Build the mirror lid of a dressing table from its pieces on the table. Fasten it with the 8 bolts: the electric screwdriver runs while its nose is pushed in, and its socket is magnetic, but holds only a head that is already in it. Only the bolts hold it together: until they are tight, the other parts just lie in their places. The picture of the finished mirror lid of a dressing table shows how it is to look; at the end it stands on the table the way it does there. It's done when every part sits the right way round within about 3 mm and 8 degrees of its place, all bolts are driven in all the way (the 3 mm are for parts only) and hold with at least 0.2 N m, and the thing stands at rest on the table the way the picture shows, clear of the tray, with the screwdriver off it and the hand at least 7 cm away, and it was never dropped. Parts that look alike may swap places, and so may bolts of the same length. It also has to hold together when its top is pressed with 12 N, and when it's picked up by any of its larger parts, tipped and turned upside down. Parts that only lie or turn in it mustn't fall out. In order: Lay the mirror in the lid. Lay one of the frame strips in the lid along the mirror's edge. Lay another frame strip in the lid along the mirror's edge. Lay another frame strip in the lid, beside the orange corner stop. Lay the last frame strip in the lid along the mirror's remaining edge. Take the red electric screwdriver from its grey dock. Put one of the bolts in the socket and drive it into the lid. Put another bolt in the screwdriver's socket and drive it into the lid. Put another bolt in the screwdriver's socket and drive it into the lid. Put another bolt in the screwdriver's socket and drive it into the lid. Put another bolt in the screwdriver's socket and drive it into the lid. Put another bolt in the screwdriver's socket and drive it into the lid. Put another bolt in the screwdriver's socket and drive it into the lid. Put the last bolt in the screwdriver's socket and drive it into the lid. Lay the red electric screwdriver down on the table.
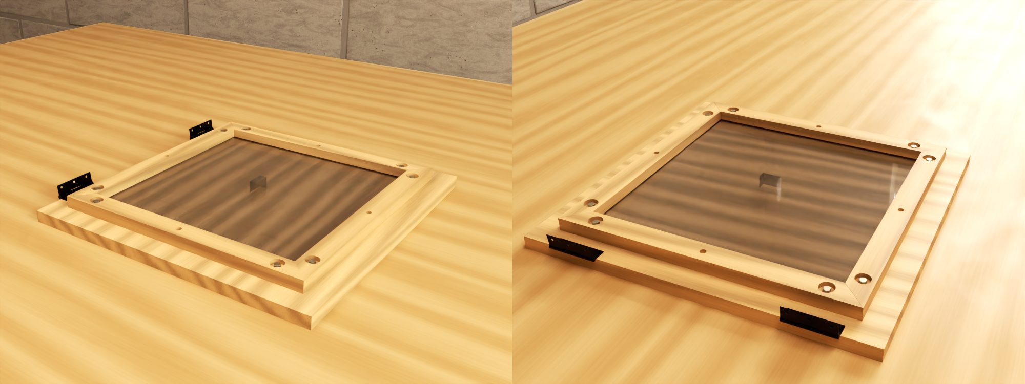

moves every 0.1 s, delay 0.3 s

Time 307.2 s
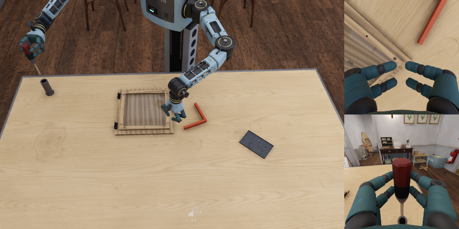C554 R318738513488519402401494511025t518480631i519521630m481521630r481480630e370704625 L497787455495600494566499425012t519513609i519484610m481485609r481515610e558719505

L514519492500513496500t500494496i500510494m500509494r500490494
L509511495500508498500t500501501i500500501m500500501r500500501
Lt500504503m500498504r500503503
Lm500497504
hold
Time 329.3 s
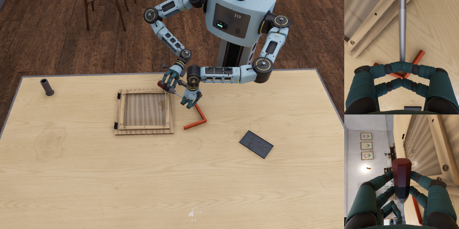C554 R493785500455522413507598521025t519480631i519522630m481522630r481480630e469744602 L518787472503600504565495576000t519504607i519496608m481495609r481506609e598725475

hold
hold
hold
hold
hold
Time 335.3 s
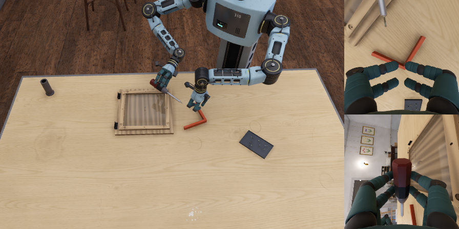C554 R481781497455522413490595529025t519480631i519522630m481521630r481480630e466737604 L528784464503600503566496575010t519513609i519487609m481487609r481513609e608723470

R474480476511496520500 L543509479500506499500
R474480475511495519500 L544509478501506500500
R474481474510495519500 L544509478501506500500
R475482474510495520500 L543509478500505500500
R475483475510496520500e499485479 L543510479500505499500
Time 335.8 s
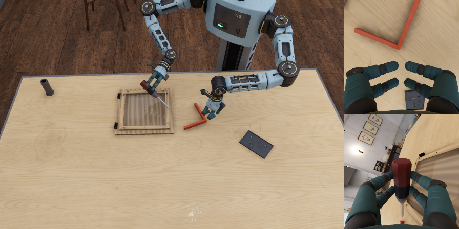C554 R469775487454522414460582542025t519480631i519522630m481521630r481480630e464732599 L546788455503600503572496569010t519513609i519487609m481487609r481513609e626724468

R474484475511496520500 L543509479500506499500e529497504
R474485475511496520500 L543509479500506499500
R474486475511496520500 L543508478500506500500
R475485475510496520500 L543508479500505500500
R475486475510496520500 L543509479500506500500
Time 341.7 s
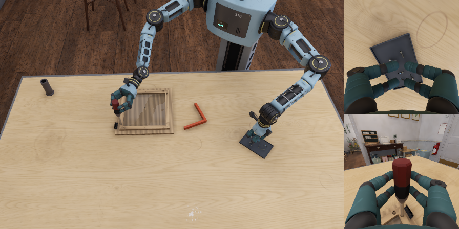C554 R430770453452520415412493547025t519480631i519522630m481521630r481480630e473727567 L600801429504600502587495549008t519512609i519488609m481488609r481512609e660722476

hold
hold
R500504502
hold
hold
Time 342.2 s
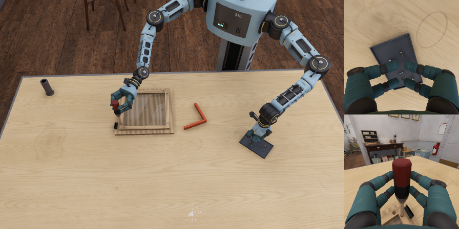C554 R430771453452520415412493547025t519480631i519522630m481521630r481480630e473727567 L600801429504600502587495549008t519512609i519488609m481488609r481512609e660722476

R500504501
hold
hold
R501504501
hold
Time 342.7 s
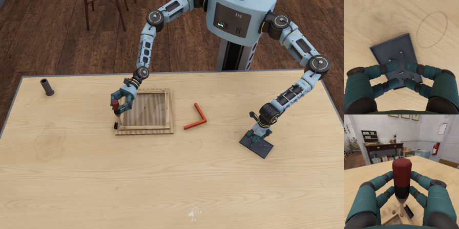C554 R430771453452520415412493547025t519480631i519522630m481521630r481480630e473727567 L600801429504600502587495549008t519512609i519488609m481488609r481512609e660722476

hold
R500504502
hold
R500504501
R501504501
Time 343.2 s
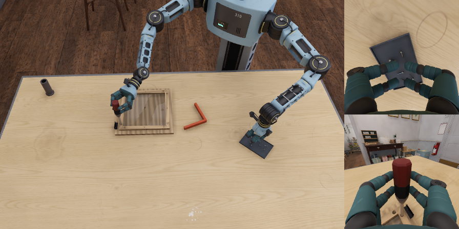C554 R430771453452520415412493548025t519480631i519522630m481521630r481480630e474728567 L600801429504600502587495549008t519512609i519488609m481488609r481512609e660722476

R501504501
hold
hold
R500504501
hold
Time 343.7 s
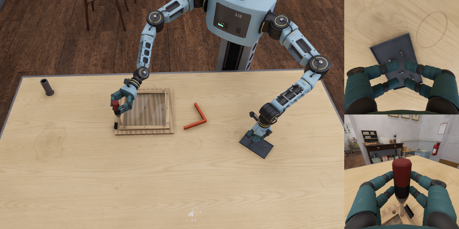C554 R430772453452520415412493548025t519480631i519522630m481521630r481480630e474728567 L600801429504600502587495549008t519512609i519488609m481488609r481512609e660722476

hold
hold
hold
R500504501
hold
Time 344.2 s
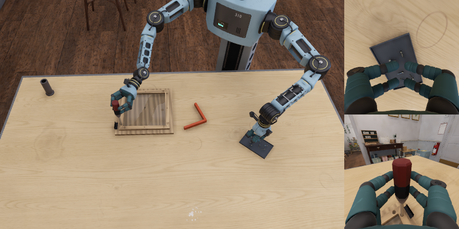C554 R430772453452520415412493547025t519480631i519522630m481521630r481480630e474728567 L600801429504600502587495549008t519512609i519488609m481488609r481512609e660722476

hold
hold
hold
R500504502
hold
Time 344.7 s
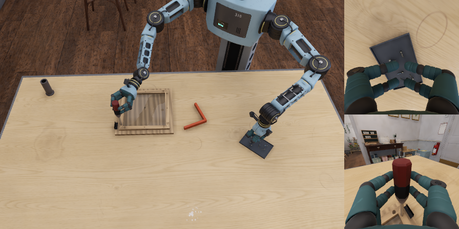C554 R430772453452520415412493547025t519480631i519522630m481521630r481480630e474728567 L600801429504600502587495549008t519512609i519488609m481488609r481512609e660722476

hold
hold
hold
hold
R500504501
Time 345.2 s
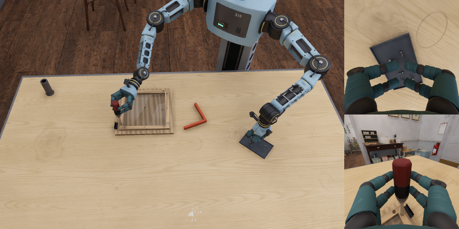C554 R430772453452520415412493547025t519480631i519522630m481521630r481480630e474728567 L600801429504600502587495549008t519512609i519488609m481488609r481512609e660722476

hold
Ri500460478m500460476r500536479
L499506500500499500500
L498516500
L498522500500498501500
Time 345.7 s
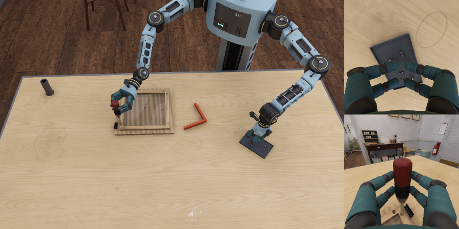C554 R430772453452520414412493547025t519481630i519522631m481522631r481481630e474728567 L600801429504600502587495549008t519512609i519488609m481488609r481512609e660722476

L498521500
L499517500
L500512501
L499510502
L499508501
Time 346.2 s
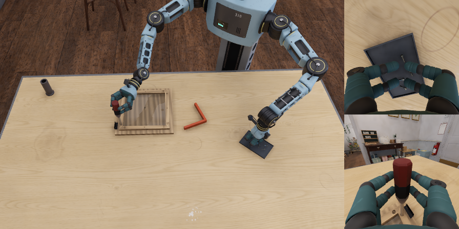C554 R430772453452520415412493547025t519481630i519522631m481522631r481481630e474728567 L599808429503600503586496550008t519512609i519488609m481488609r481512609e658724475

L499506501
hold
Ri500460477 Lm500499501
Li500499501r500501501
Lt500501501
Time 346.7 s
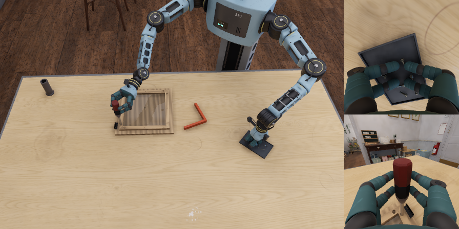C554 R430772454452520415412493547025t519481630i519522631m481522631r481481630e474728567 L599811429503600502586496550007t519512608i519488609m481488608r481512608e657726475

hold
Lr500501502
hold
Lt500501502m500498502
Li500498501
Lr500502502
Lt500499501i500501501m500501501r500499502
Lt500496501i500504501m500504501r500496501
Lt500495500i500505500m500505500
R500505500 Lt500495500i500505500m500505500r500495500
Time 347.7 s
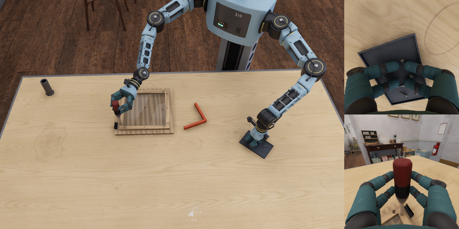C554 R430772454452520415412493547025t519481630i519522631m481522631r481481630e474729567 L599811429503600502586496550007t519512609i519488609m481488609r481511609e657726475

Lt500496500i500505500m500504500r500496500
Lt500499499i500502499m500502499r500498499
Lt500499499i500503498m500503498r500497498
Rr500536480 Li500502498
L500500501t500498499i500503498m500504498r500496498
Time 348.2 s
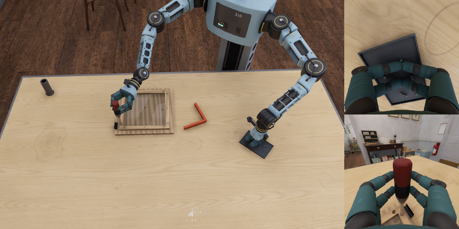C554 R430772453452520415412493548025t519481630i519522631m481522631r481481630e474729567 L599811429503600502586496550000t519505609i519493609m481493608r481506608e657726475

L500499501i500502499
R501504501 L500497501i500502500
Rm500460476 L499495500i500503499
R500504502 L499494500t500498499m500505497r500495497
L499492500i500504498
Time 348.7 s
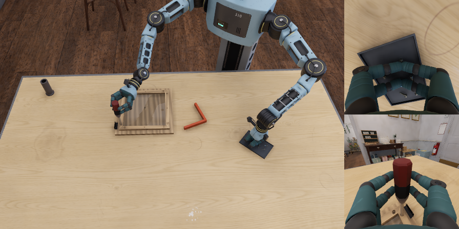C554 R430772453452520415412493548025t519481631i519522631m481522631r481480630e474729566 L599811429503600502586496550000t519505608i519494607m481494608r481506608e657726475

L500490501t500497498i500505497m500506496r500494496
L500489501t500496498i500505496m500507496
L500490501t500496497i500506495m500507495r500493495
L500493501m500508495r500492495
Lt500495496i500507494m500508494r500492494
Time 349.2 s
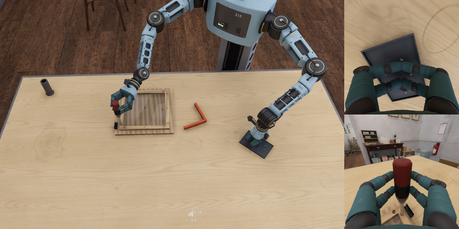C554 R430772453452520415412493548025t519480631i519522631m481522631r481480630e474728567 L599809429503600502586496550000t519505608i519495608m481494608r481506608e658725475

L499499501
hold
hold
hold
hold
hold
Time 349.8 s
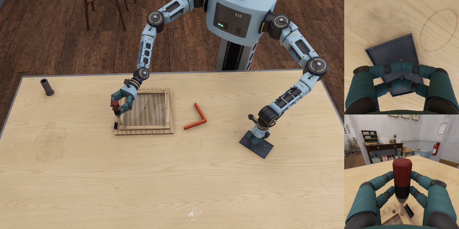C554 R430772453452520415412493548025t519480631i519522631m481522631r481480630e474728567 L599806429503600502586496550000t519504608i519495608m481495608r481505608e659724475

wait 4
Rm500460475
hold
hold
hold
R501502501 L499497500
R501500501 L498494501
R500494501 L496489502500499500500
R501489502500500499500 L494486504500498500500
R504484504499500497500t500524490 L490483506500497499500
R507479506498501495500 L486482509500496500500
R512477509498502491500 L482483512500494500500
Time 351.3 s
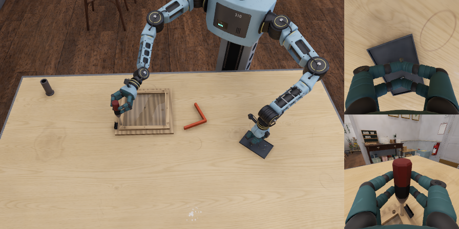C554 R430772453452520415412493548025t519480631i519522631m481522630r481480630e473728567 L599804429503600502586496551000t519504608i519495608m481495608r481505608e659724476

R515479511498503488500 L479485514500493500500
R520484513497503484500 L476489516500492500500e487497493
R523490515496504481500m500461476 L473492517500492500500
R526495517496504479500 L473494517500492500500
R527497517495504478500 L472494517500492500500
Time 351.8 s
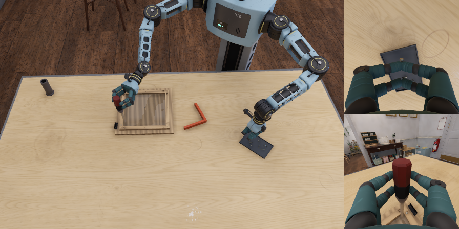C554 R434764456452524415413502549025t519480631i519521630m481521630r481480631e469721572 L592797432504600503582496557000t519504608i519495608m481495608r481505608e658722475

R528500518495504478500 L473494517500492500500
R528502518495504478500 L472494517500492501500
R528504518496505478500 L472495517500492501500
R527505518496505477500 L472495517500492501500
R527508518496504477500 L473495517500491500500
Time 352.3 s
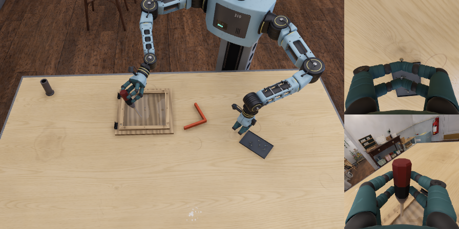C554 R446762462456533416421531553025t519480631i519522630m481521630r481480631e466717580 L580795439504600503575495567000t519504608i519495608m481495608r481505608e652722472

R527510518495504477500 L473494517500491500500
R527512519495505477500 L473494516500492500500
R527512518495505477500 L473494516500492501500e477499495
R527515518496504477500 L474494516500492501500
R527517518496504478500 L474494516500492500500
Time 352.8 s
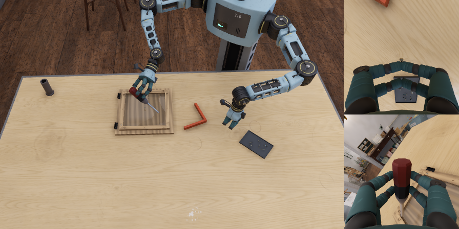C554 R459765470463542417440558556025t519480631i519522630m481521630r481480631e464718586 L568792445503600503565496576000t519504608i519495608m481495608r481505608e644724470

R527519518495504478500 L474494516500492500500
R526521518495505478500 L473494516500491500500
R527523519496505477500 L473494517500491501500
R528523519496505478500 L473494518500492501500
R529523517496504479500 L473494518500493501500
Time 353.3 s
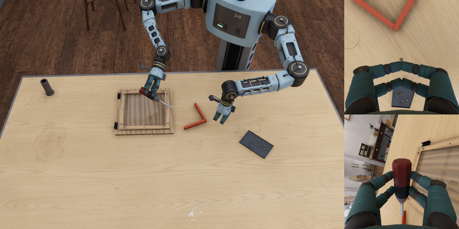C554 R472771477472547416468578554025t519480631i519522630m481521630r481480631e463723593 L556790451503600504555495583000t519504608i519495608m481495608r481505608e634724468

R529521514496503481500 L473495517500493500500
R528519510497503484500 L474496515500494500500
R526515507497502487500 L475496514500495500500
R524511503498502491500e504509494 L479497511
R520506500499501494500 L483497509499498501500
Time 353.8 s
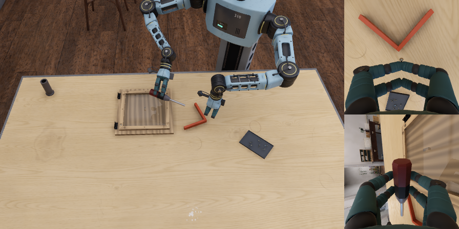C554 R485781484482549415499586550025t519480631i519522630m481521630r481480631e464731598 L544788458502600504545495589000t519504608i519495608m481495608r481505608e623724468

R516503498 L488498506
R512501498500500498500 L493499504
hold
L499499501
hold
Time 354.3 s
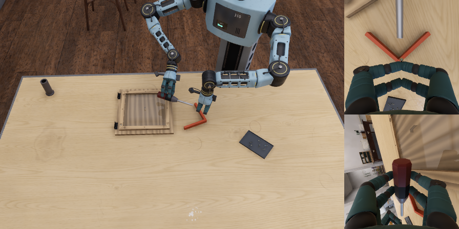C554 R494785485487549414512587548025t519480631i519522630m481521630r481480631e466735596 L534787462502600504540496592000t519504608i519495608m481495608r481505608e614725469

hold
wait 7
L501500501500499500500
hold
hold
hold
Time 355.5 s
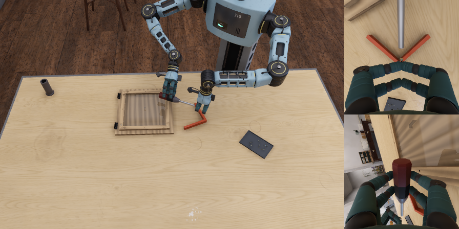C554 R496785484487550414513587548025t519480631i519522630m481521630r481480631e466735595 L533787463501600504540496592000t519504608i519495608m481495608r481505608e613725469

Lt500496497
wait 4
R502498501
R503496500
R504493500
R505493499
R505495499
R506498499
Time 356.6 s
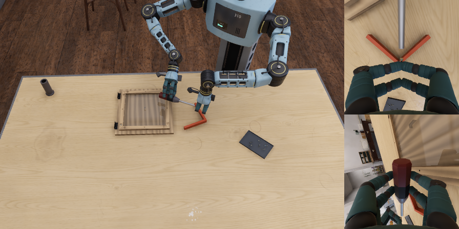C554 R496785484487550414513587548025t519480631i519522630m481521630r481480631e466735595 L533787463501600504539496592000t519504608i519495608m481495608r481505608e613725469

R506498499
R507499499
R507498498
R507499499
R506498499
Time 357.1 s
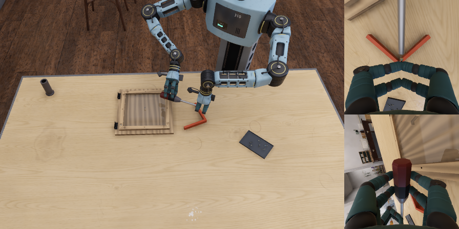C554 R498784484487550414513587548025t519480631i519522630m481521630r481480631e466735594 L533787463501600504539496592000t519504608i519495608m481495608r481505608e613725469

R505498499
R506498499 L501499501
R507498499
R508498499
R508498499
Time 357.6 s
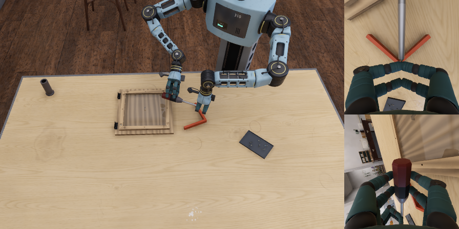C554 R500784483487550414513587548025t519480631i519521630m481521630r481480631e467736592 L533787462502600504539496592000t519504608i519495608m481495608r481505608e613725469

R508498498
hold
hold
hold
hold
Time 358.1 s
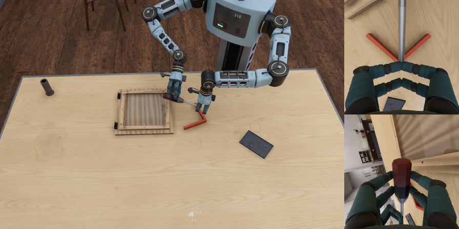C554 R502784482486550414513587548025t519480631i519521630m481521630r481480631e467737591 L534787462502600504539496592000t519505608i519495608m481495608r481505608e614725469

R502499501
R500499502
R498499502
R498499502r501537479
R499499502r501537479
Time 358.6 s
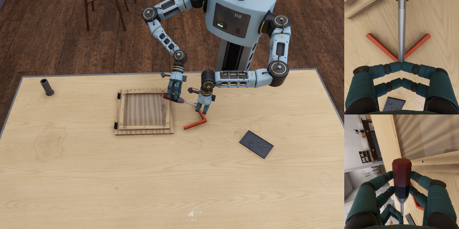C554 R502784482486550414513587548025t519480631i519521630m481521630r481480630e467737591 L534787462502600504539496592000t519504608i519495608m481495608r481505608e614725469

Rr501537479
Rm501461477r501537479
Ri501461477r501537479
Ri501461477r501537479
Ri501461477r501537479
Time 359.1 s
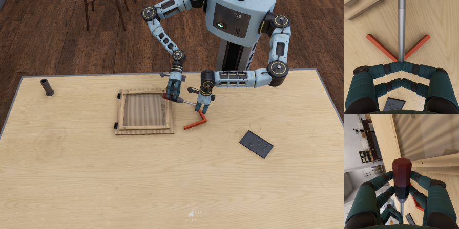C554 R501784483487550414513587548025t519480631i519522630m481521630r481480631e467736592 L533787463502600504539496592000t519504608i519495608m481495608r481505608e613725469

Ri501461477m501461477r501537479
Ri501461477m501461477r501537479
Ri501461477m501461477r501537479
Ri501461477m501461477r501537479
Ri501461477m501461477r501537479
Ri501461477m501461477r501537479
Ri501461477m501461477r501537479
Ri501461477m501461477r501537479
Ri501461477m501461477r501537479
Ri501461477m501461477r501537479
Ri501461477m501461477r501537479
Ri501461477m501461477r501537479
Ri501461477m501461477r501537479
Ri501461477m501461477r501537479
Ri501461477m501461477r501537479
Ri501461477m501461477r501537479
Ri501461477m501461477r501537479
Ri501461477m501461477r501537479
Ri501461477m501461477r501537479
Ri501461477m501461477r501537479
Ri501461477m501461477r501537479
Ri501461477m501461477r501537479
Ri501461477m501461477r501537479
Ri501461477m501461477r501537479
Ri501461477m501461477r501537479
Rt499525489i501461477m501461477r501537479
Ri501461477m501461477r501537479
Ri501461477m501461477r501537479
Rt500525489i501461477m501461477r501537479
Ri501461477m501461477r501537479
Ri501461477m501461477r501537479
Ri501461477m501461477r501537479
Ri501461477m501461477r501537479
Ri501461477m501461477r501537479
Ri501461477m501461477r501537479
Ri501461477m501461477r501537479
Ri501461477m501461477r501537479
Ri501461477m501461477r501537479
Ri501461477m501461477r501537479
Rr501537479
Rr501537479 Lt500497498i500505496m500506496r500494496
Lt500499500i500502499m500502499r500498499
Lt500501500i500499500m500499500r500501500
Lt500504500i500496500m500497500r500503500
Lt500506500i500494500m500495500r500505500
Lt500507501i500494501m500495500r500505500
Lm500496500r500504500
Li500497500
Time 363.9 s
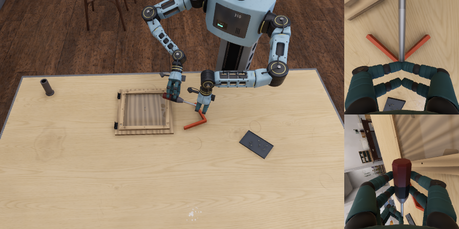C554 R501784483487550414513587548025t518480631i519521630m481521630r481480630e467736592 L533787463501600504539496592000t519507608i519493608m481492609r481508609e613725469

R499498501 L502498500
R492498504 L507496499i500499500m500499500r500501500
R484497505500499502500 L513493497
R478493502501499507500 L520491494
R476488496502498512500 L526491491500499500500
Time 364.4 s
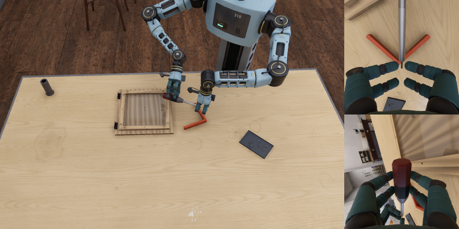C554 R501784483487550414513587548025t518480631i519521630m481521630r481480630e467736592 L534786462501600504539496592009t519513609i519487609m481488609r481512609e613725469

R475484489503497517500 L531495487500494499500e527494496
R474481485504496520500 L535500485501489499500
R474479483504496521500 L534505484501486499500
R473479484504496522500 L532507484501484500500
R473481484504496522500 L529508485500483500500
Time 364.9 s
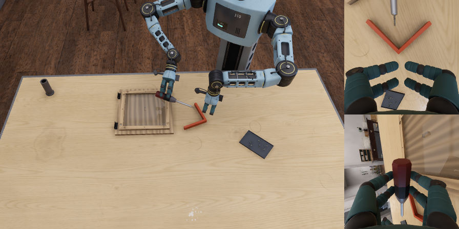C554 R490781481482550415498586551025t518480631i519521630m481521630r481480630e465732593 L544784458501600503536496593009t519513609i519487609m481487609r481513609e622723468

R472483484504496522500 L528508486500482500500
R473483483504495522500 L528508486500482500500
R473483482504495522500 L529509486500482499500
R473483482504495522500 L529508486500483499500
R474482482504496522500 L529508486500483499500
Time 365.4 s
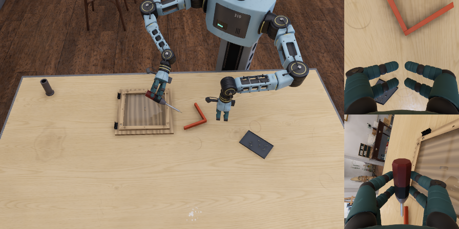C554 R477774474472547417467577555025t518480631i519521630m481521630r481480630e464726588 L558787451500600505511495599009t519513609i519487609m481487609r481513609e634723468

R474484483503496523500 L529509486500483500500
R474485483503496523500 L529509486499483500500e519498504
R474487483504496522500 L529510486499483500500
R474486483504496522500 L528509486500482500500
R474486483504496522500 L528509486500482500500
